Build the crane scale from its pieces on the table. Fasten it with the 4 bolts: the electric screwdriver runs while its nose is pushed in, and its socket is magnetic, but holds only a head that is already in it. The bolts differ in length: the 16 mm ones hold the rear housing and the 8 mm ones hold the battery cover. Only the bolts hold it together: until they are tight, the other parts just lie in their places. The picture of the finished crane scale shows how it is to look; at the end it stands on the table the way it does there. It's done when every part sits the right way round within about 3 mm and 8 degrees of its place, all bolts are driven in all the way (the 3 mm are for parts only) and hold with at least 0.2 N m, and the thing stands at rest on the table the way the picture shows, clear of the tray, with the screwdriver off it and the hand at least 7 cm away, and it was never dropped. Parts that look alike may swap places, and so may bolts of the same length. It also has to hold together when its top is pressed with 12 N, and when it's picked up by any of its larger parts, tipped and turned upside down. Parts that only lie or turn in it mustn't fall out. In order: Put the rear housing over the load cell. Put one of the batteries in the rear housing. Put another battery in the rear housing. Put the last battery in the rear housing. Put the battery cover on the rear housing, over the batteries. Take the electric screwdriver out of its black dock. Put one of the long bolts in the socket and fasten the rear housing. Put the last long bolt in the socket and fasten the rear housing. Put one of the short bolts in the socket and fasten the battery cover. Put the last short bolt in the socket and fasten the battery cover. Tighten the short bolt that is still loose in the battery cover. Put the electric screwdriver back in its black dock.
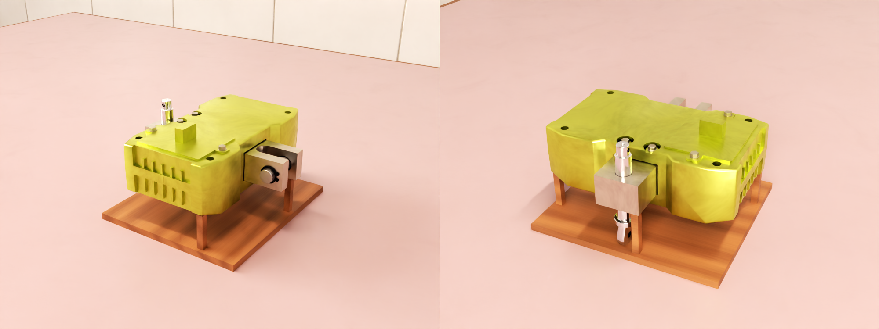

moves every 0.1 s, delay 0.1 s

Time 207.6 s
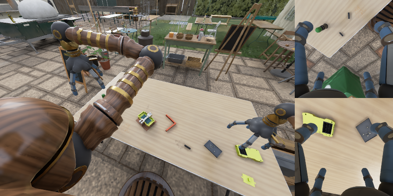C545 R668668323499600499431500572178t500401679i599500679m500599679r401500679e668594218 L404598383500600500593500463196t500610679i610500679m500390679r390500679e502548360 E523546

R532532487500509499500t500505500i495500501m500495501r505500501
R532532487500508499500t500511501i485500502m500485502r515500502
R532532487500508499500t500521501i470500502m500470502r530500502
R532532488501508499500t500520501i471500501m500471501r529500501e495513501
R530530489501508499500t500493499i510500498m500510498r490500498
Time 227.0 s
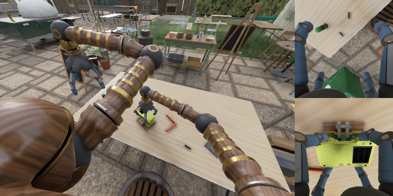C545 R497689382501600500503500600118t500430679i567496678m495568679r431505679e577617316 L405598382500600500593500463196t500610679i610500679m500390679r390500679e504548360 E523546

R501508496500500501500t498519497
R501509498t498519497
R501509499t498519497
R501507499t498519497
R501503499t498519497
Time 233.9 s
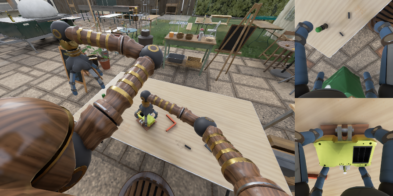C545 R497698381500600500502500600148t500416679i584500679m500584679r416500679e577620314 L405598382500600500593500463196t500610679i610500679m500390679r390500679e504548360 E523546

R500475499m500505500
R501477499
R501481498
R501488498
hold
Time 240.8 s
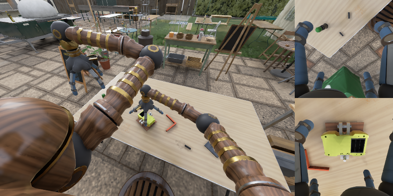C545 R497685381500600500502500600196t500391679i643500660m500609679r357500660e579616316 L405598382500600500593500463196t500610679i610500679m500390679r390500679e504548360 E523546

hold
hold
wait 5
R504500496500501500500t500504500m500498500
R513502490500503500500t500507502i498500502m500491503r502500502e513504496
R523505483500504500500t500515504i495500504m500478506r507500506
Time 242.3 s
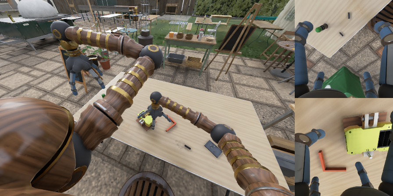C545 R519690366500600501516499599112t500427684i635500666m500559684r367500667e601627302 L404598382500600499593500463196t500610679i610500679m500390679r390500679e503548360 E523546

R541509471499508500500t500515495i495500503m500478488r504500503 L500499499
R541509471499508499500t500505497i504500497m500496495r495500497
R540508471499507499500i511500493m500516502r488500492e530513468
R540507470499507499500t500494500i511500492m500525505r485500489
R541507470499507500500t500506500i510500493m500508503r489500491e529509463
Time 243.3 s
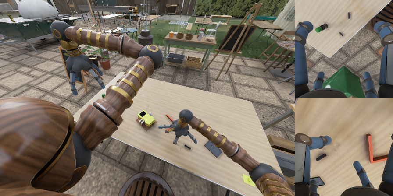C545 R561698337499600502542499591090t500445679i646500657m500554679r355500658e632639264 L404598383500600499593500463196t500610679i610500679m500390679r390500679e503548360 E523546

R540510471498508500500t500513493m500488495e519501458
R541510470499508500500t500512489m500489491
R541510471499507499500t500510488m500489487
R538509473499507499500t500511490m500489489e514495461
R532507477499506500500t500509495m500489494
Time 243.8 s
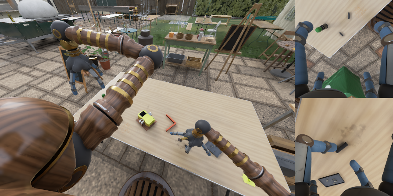C545 R583704322500600501554499584052t500464667i646500657m500536667r354500658e642640238 L404597383500600500593500463196t500610679i610500679m500390679r390500679e503548360 E523546

R523505483499504500500m500490498
R514502490499503500500t500503499m500494499
R506500495t500502500m500495500
Rt500503500m500497500
Rt500504500
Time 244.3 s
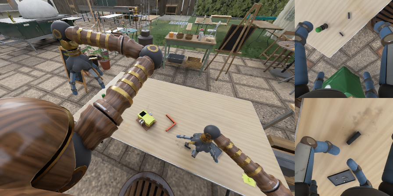C545 R592706315499600500559500581032t500473663i646500657m500525663r354500658e645638226 L404598383500600500593500463196t500610679i610500679m500390679r390500679e503548361 E523546

Rt500498499i500500501m500497499
Rt500501497i495500504m500492495r504500504
Rt500502500i499500501m501500500r499500500
Ri500500499m500502501
R499500500i503500497 Li503500499r497500499
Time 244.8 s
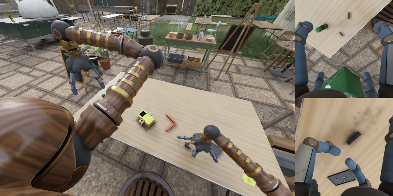C545 R592706315499600500559500581024t500476662i641500662m500520661r355500658e645638226 L404598383500600500593500463196t500610679i610500679m500390679r390500679e503548360 E523546

Ri505500496 Li514500494r486500494
Li519500491r481500491
Ri505500496 Li524500487r476500487
Ri504500496 Li518500489r482500489
Ri502500498 Li516500489r484500489
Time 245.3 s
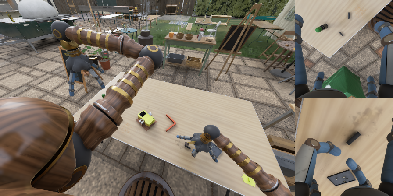C545 R592706315499600500559500581026t500477663i645500659m500522663r355500659e645639226 L404598383500600500593500463196t500610679i635500666m500390679r365500666e503548360 E523546

Li511500491r489500491
hold
hold
hold
hold
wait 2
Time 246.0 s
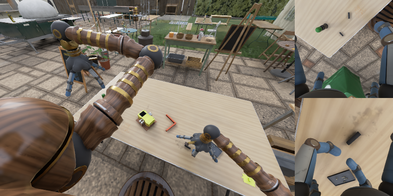C545 R592706315499600500559500581026t500477663i646500657m500522663r355500659e645638226 L404598383500600500593500463196t500610679i646500657m500390679r354500657e503548360 E523546

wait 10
L500500499
L507502503502500499500e508493494
L517506509504500499500e516484487
L528509515505500498500e523488483
L536513519507500497500
L540515521508500497500
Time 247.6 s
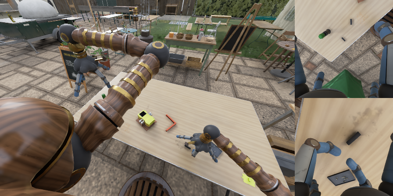C545 R592706316499600500559500581026t500477663i646500657m500522663r355500659e645638226 L414601389503600506593500463196t500610679i646500657m500390679r354500657e509543356 E523546

L541514521508500497500e528507480
L541514521508500496500
L541514521509500496500
L541515521509500496500e525508479
R499499499 L542515522509501496500
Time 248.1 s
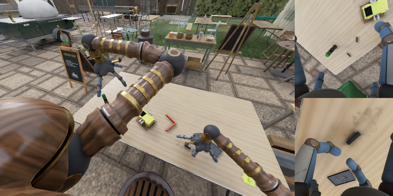C545 R592706315499600500559501581026t500477663i646500657m500522663r355500659e645639226 L437609401508598520593500463196t500610679i646500657m500390679r354500657e523547345 E523546

L542514523509501496500
L542513524509500497500
L542514524509500496500e520518480
L541515524509501496500
L541515524509501496500
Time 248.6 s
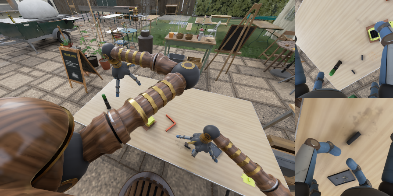C545 R592707315499600500559501581026t500477663i646500657m500522663r355500659e645639226 L460618415515593535593500463196t500610679i646500657m500390679r354500657e535554334 E523546

L541515524509500496500
L541514523509500496500
L540514524509500497500e512513482
L540515524509500497500
L540516523509500496500
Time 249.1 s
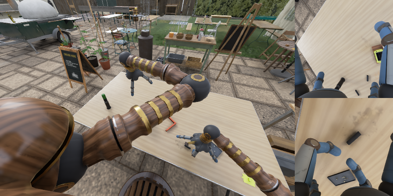C545 R592705316499600500559500581026t500477663i646500657m500522663r355500659e645638226 L483625429520585549593500463196t500610679i646500657m500390679r354500657e543560324 E523546

L539515523509500496500e508516486
Re500496502 L539515523509500496500
L539513522509500497500
L537511521509501497500
L529512517507501498500
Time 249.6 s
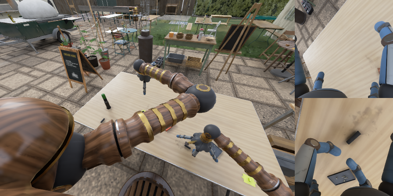C545 R592705315499600500559500581026t500477663i646500657m500522663r355500659e646638227 L506632442525576561593499463196t500610679i646500657m500390679r354500657e548567316 E523546

L521507512505500498500
L510504506
L502501502502500499500
hold
hold
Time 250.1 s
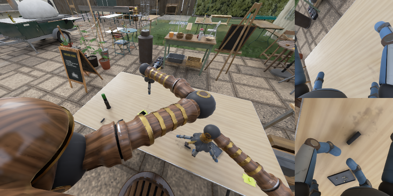C545 R591705315499600500559500581026t500477663i646500657m500522663r355500659e645638227 L514635447527571565593499462196t500610679i646500657m500390679r354500657e549572313 E523546

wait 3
L498499499
hold
L496498501
L495498502501499500500e498511502
L494497503e497520501
L493497503501499500500e496524502
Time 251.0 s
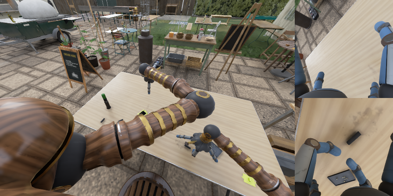C545 R591705316499600500559500581026t500477663i646500657m500522663r355500659e645638227 L513635448527571566593499463196t500610679i646500657m500390679r354500657e548574313 E523546

L492497503501499499500e495526503
L493497503501499499500e494530502
L495495503e492531501
L496497502501499500500e491534500
L498498501e490535500
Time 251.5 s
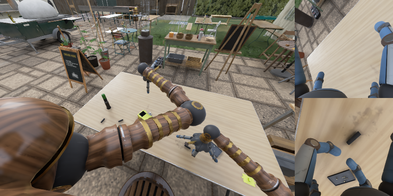C545 R591706315499600500559501581026t500477663i646500657m500522663r355500659e645638227 L510634450526570567594499465196t500610679i646500657m500390679r354500657e546590313 E523546

L500499500501501499500e489536500
L502500499e488534500
L503502497500501500500e487532499
L504502496e487529499
L504503495499502500500e488526499
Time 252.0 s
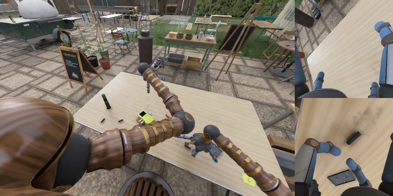C545 R591706315499600500559500581026t500477663i646500657m500522663r355500659e645638227 L512634450525570567594500465196t500610679i646500657m500390679r354500657e540607312 E523546

L504503496e489522500
L504503496e491517500
L502503496499501500500
L501501497e495507501
L500500499500501500500
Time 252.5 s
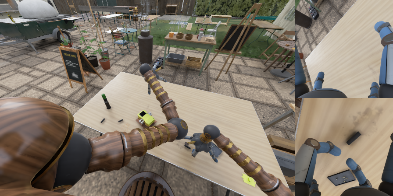C545 R592706315499600500559501581026t500477663i646500657m500522663r355500659e645638227 L514636448526571565593500463196t500610679i646500657m500390679r354500657e536617311 E523546

hold
hold
hold
hold
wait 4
Le496504502
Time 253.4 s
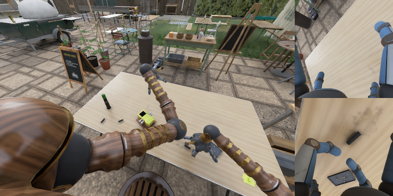C545 R591706315499600500559501581026t500477663i646500657m500522663r355500659e645638227 L515636448527571565593500462196t500610679i646500657m500390679r354500657e535619311 E523546

hold
hold
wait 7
L498498500
L498495501501500500500e497503503
L497492502502500500500
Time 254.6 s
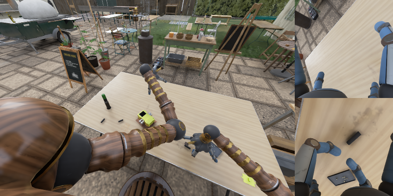C545 R591706315499600500559501581026t500477663i646500657m500522663r355500659e645638227 L515636448527571565593500462196t500610679i646500657m500390679r354500657e534620311 E523546

L497489504502500500500e495503505
L497485505503501499500
L496484506504501500500e493504508
L496481507505501500500e491507509
L497478507505501500500e490507509
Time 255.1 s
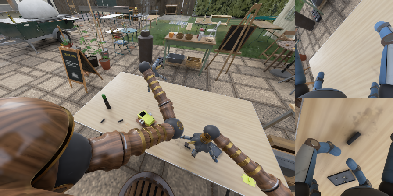C545 R591706315499600500559501581026t500477663i646500657m500522663r355500659e645638227 L514630450527568568592502462196t500610679i646500657m500390679r354500657e532622314 E523546

L497476507505502500500e489506510
L498475507506502500500e488506511
L499474506506502500500e487507511
L500473505506503501500e486508511
L501472505507504501500e485509512
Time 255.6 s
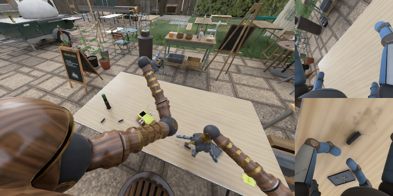C545 R592706315499600500559500581026t500477663i646500657m500522663r355500659e645638227 L514617455529562573591506459196t500610679i646500657m500390679r354500657e526625319 E523546

L503472504507504501500e484509512
L505473502507504501500e482510511
L507474501507504502500e481510511
L508476500506505502500e480510512
L509478500506505502500e479510513
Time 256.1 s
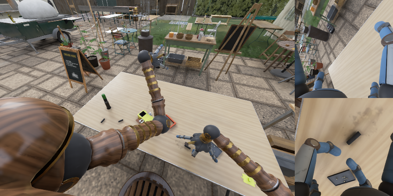C545 R592706315499600500559500581026t500477663i646500657m500522663r355500659e645638226 L517602457531554578588515455196t500610679i646500657m500390679r354500657e517630325 E523546

L509481499506505502500e478510512
L510484499505505503500e477510512
L511487499505505503500e476509512
L511491500504505503500e475510511
L511494500504504503500e474509511
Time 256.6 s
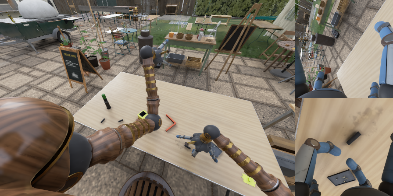C545 R592706315499600500559500581026t500477663i646500657m500522663r355500659e645638226 L523592457535549580582525449196t500610679i646500657m500390679r354500657e506635331 E523546

L511498499503504503500e474510510
L512502498503504503500e474510509
L512507498502504503500e473509508
L512510497501504503500e472508508
L510512497500503502500e472507508
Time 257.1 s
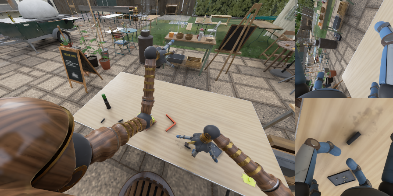C545 R592706315499600500559500581026t500477663i646500657m500522663r355500659e645638226 L531592457536547580577533446196t500610679i646500657m500390679r354500657e492640336 E523546

L508513496499503501500e472506508
L506511496498502500500e472504509
L503509497498501499500e473502510
L500507497498500497500e473501510
L498506498497499496500e473499510
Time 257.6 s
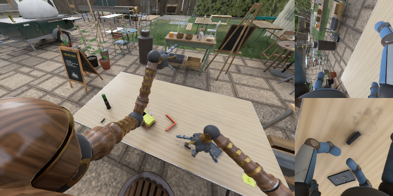C545 R592706315499600500559500581026t500477663i646500657m500522663r355500659e646638226 L536599455537550578575534443196t500610679i646500657m500390679r354500657e477643340 E523546

L496505498496498496500e474497511
L494505498496498496500e474496511
L493506498496498496500e474496509
L492507498496497496500e474495508
L491510498495497496500e474495508
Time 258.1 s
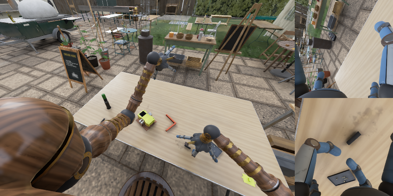C545 R592706315499600500559500581026t500477663i646500657m500522663r355500659e646638226 L535603454537552577579525444196t500610679i646500657m500390679r354500657e463642345 E523546

L490512497495497497500e474496507
L489514497494497497500e475496506
L489516497494497497500e476496505
L489518497494497497500e477497503
L488518496494497498500e478497502
